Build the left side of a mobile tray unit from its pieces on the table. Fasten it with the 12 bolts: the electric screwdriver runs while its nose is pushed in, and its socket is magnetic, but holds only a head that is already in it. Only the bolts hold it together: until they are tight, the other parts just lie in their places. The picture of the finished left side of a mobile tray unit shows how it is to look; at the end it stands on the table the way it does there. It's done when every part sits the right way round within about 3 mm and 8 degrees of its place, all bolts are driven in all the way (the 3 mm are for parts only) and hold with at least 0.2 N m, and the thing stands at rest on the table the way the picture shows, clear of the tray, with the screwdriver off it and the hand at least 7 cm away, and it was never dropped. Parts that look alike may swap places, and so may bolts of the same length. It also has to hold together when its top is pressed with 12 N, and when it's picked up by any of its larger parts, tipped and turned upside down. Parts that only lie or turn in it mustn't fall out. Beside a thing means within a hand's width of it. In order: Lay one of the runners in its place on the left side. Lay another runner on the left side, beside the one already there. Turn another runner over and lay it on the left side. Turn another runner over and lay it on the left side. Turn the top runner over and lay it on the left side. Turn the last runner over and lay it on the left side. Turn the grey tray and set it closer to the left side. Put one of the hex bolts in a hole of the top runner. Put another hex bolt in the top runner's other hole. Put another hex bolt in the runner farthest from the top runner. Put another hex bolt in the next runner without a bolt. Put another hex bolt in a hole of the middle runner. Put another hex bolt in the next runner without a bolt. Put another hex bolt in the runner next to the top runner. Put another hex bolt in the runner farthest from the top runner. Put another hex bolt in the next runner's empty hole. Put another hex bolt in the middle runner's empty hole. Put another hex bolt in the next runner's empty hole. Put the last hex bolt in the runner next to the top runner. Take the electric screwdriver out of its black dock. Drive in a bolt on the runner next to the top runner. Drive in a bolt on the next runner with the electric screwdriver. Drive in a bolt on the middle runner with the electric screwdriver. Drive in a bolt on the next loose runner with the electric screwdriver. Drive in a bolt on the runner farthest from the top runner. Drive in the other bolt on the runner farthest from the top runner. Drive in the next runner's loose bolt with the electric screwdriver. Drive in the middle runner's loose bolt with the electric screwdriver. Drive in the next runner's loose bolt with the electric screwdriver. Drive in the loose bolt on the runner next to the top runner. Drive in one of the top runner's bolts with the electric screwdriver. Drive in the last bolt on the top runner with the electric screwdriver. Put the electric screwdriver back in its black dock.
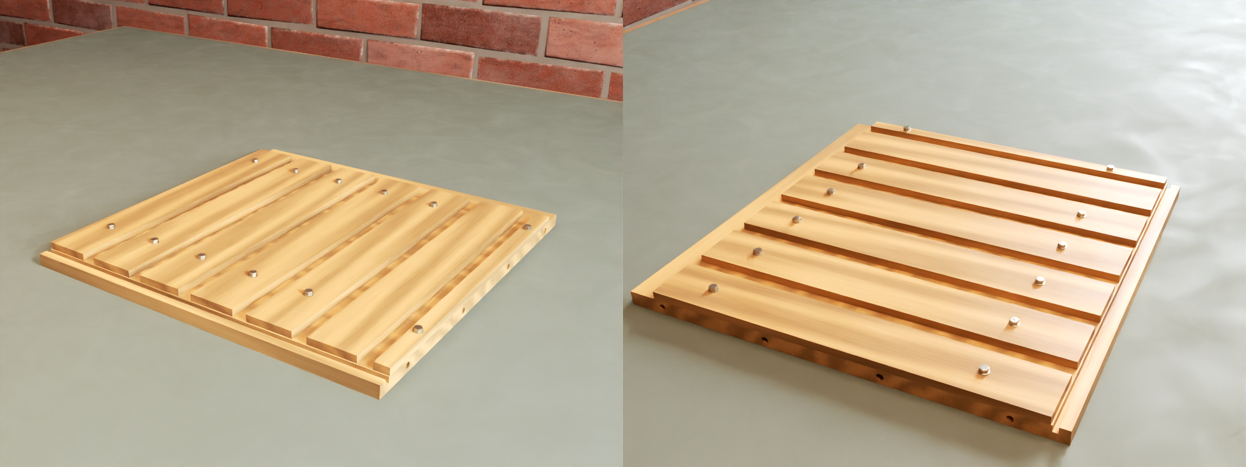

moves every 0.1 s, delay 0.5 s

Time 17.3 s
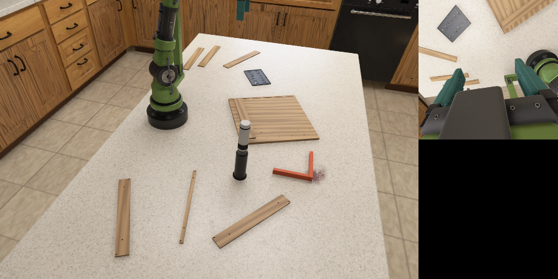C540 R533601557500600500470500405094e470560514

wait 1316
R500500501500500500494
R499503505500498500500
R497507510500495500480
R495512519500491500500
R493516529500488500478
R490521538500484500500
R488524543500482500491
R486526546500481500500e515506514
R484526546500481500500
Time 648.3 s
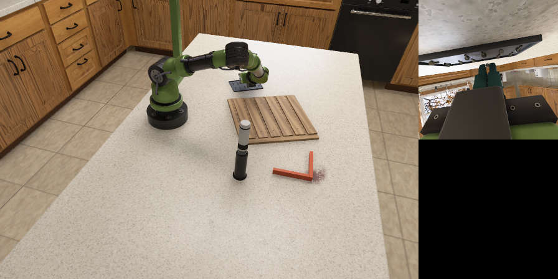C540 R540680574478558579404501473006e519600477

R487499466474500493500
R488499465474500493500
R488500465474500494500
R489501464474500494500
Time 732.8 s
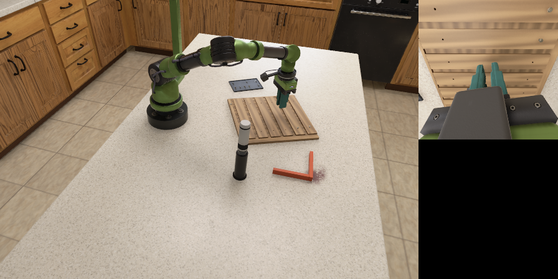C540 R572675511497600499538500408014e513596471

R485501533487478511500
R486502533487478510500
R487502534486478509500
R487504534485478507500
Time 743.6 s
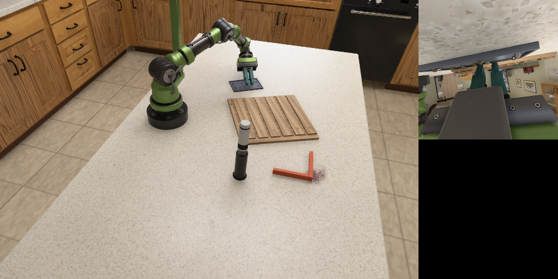C540 R549686566509553416599500510014e514616554

hold
hold
hold
hold
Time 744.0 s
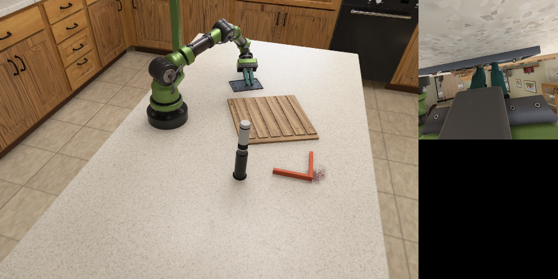C540 R549686566508553416600500510014e514616554

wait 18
R500498500
R500494500
R500489498501501500500
R501485494503502500500
R503483486506503500500
R505483477509506501500
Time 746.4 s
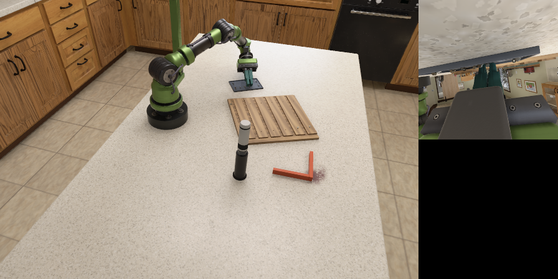C540 R549686566508553416600500510006e514616554

R506485468513509501500e517472449
R508489461517511500500
R510492456519512499500
R510493454520512498500
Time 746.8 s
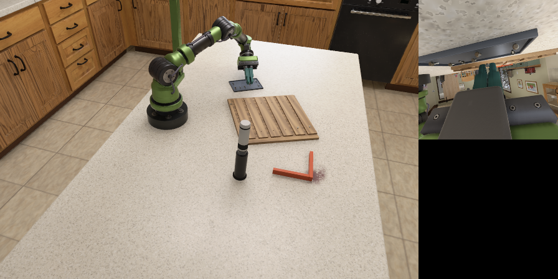C540 R550681564507556417600500508006e515609549

R510495453520513497500e499482427
R511497454520513497500
R513498455519513496500
R513499455519513495500e483495435
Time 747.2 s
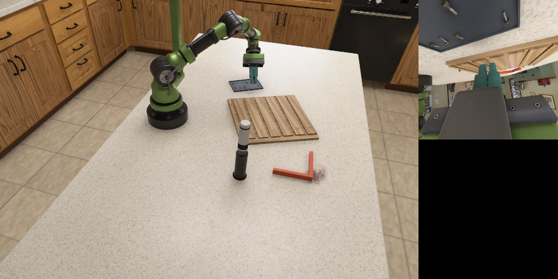C540 R553675549497572431600500495006e522598524

R513500455519513494500
R514501455519512493500
R516502455519512492500e473507444
R516502456518513491500
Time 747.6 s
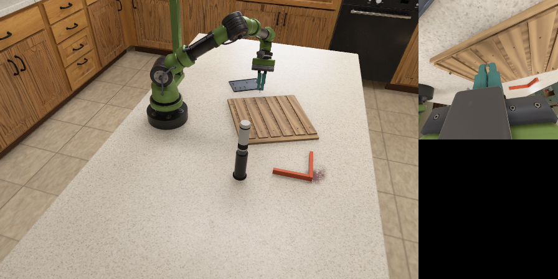C540 R557674530490589456597500477006e519591495

R516504455517513490500
R516506454517512489500e469521453
R515508455516512489500
R513509461513511490500
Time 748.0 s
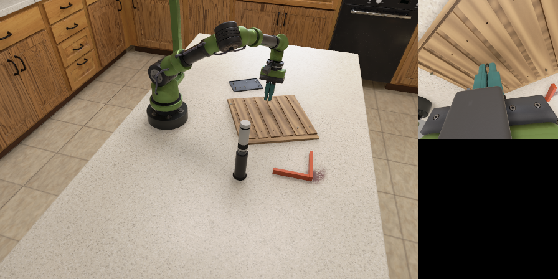C540 R563674511493599485591500459006e510592469

R510510469510508492500
R507512478507505494500
R504511487504503496500
R502509495
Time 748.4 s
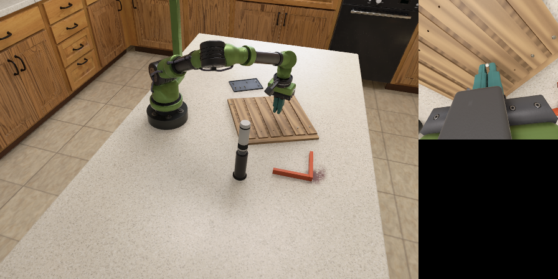C540 R570676492508599511582500443006e497600450

R501506500
R500503501500501500500
hold
R500499500500500500500
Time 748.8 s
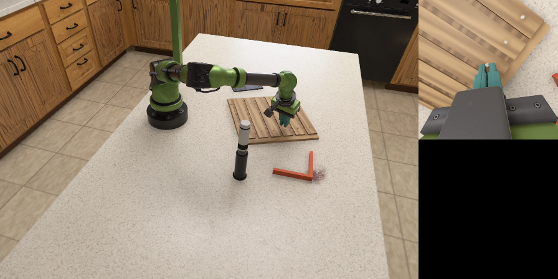C540 R574680480520595523576500435006e491607442

R500499500
hold
hold
hold
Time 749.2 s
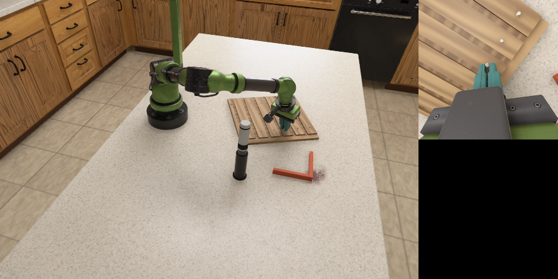C540 R575682479521595524575500434006e491608442

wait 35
R500502500501500499500
R499503500503500497500
R499504499503500497500e493511492
R500504499
R500504500
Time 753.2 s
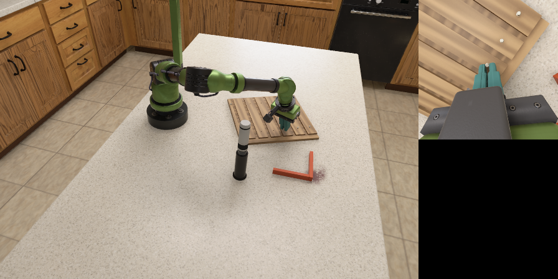C540 R575682479521595524575500434006e491608442

R500503500
hold
R500501500
hold
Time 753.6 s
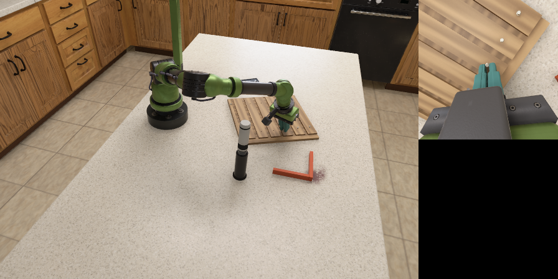C540 R574684479524593527575500434006e489611439

hold
hold
hold
hold
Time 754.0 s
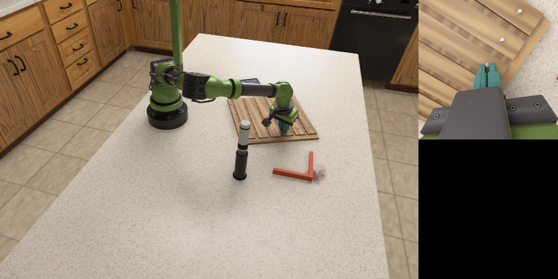C540 R574685479524593526575500434006e489611439

hold
hold
hold
hold
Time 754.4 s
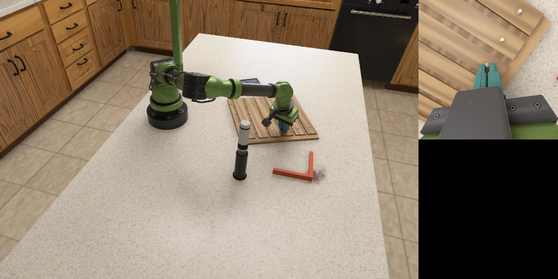C540 R574685479524593526575500434006e489611439

hold
hold
hold
hold
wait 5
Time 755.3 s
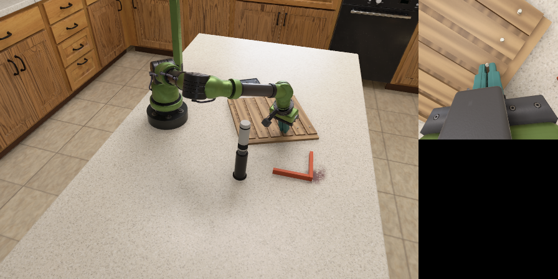C540 R574685479524593526575500434006e489611439

hold
hold
hold
hold
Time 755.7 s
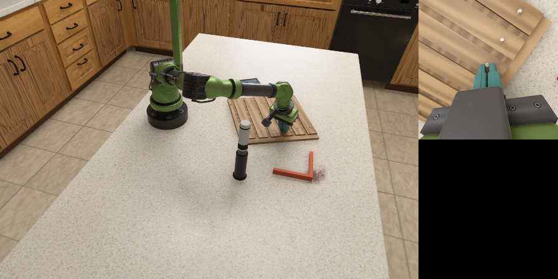C540 R574685479524593526575500434006e489611439

hold
hold
hold
hold
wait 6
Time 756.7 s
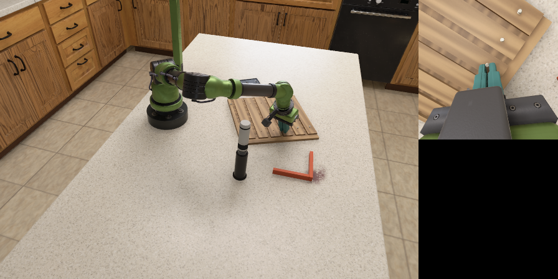C540 R574685479524593526575500434006e489611439

hold
hold
hold
hold
hold
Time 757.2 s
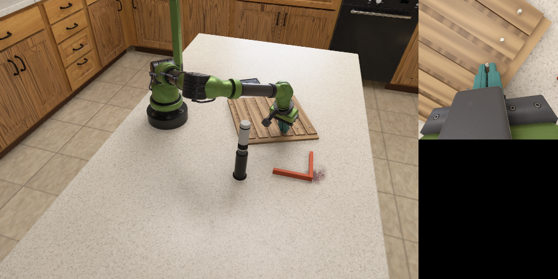C540 R574685479524593526575500434006e489611439

hold
hold
hold
hold
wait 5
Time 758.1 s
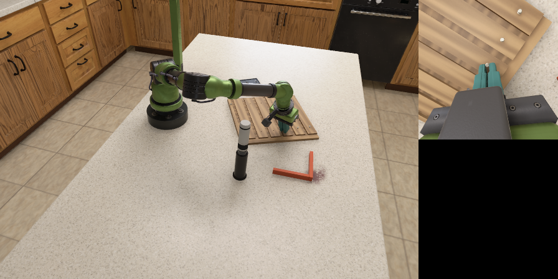C540 R574685479524593526575500434006e489611439

hold
hold
hold
hold
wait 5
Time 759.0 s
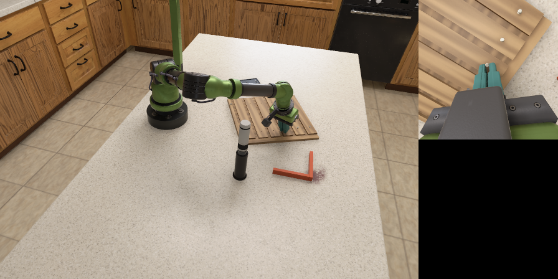C540 R574685479524593526575500434006e489611439

hold
hold
hold
hold
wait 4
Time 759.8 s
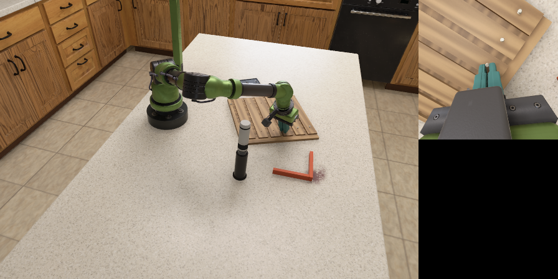C540 R574685479524593526575500434006e489611439

hold
hold
hold
hold
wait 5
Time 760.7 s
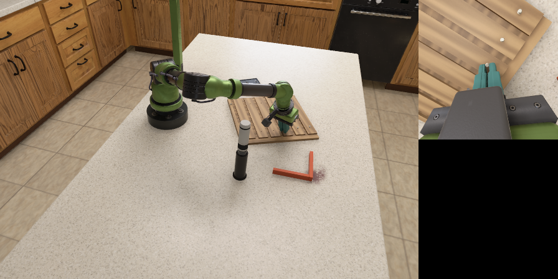C540 R574685479524593526575500434006e489611439

hold
hold
hold
hold
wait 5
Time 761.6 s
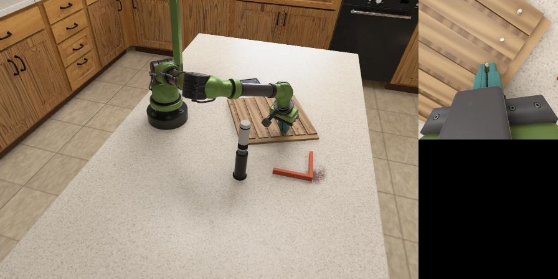C540 R574685479524593526575500434006e489611439

hold
hold
hold
hold
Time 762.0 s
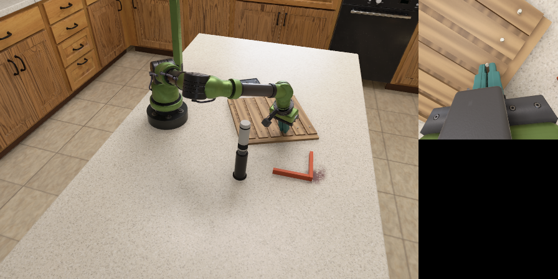C540 R574685479524593526575500434006e489611439

hold
hold
hold
hold
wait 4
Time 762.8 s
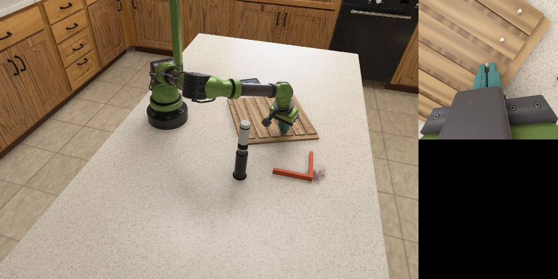C540 R574685479524593526575500434006e489611439

hold
hold
hold
hold
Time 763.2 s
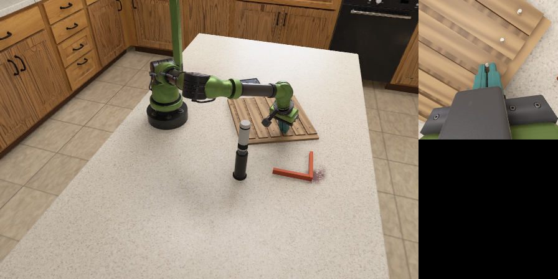C540 R574685479524593526575500434006e489611439

hold
hold
hold
hold
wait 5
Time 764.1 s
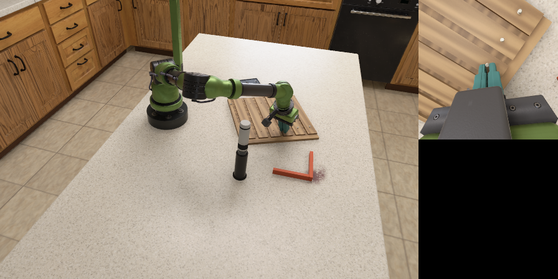C540 R574685479524593526575500434006e489611439

hold
hold
hold
hold
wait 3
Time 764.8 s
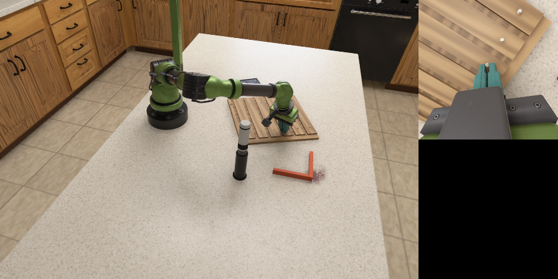C540 R574685479524593526575500434006e489611439

hold
hold
hold
hold
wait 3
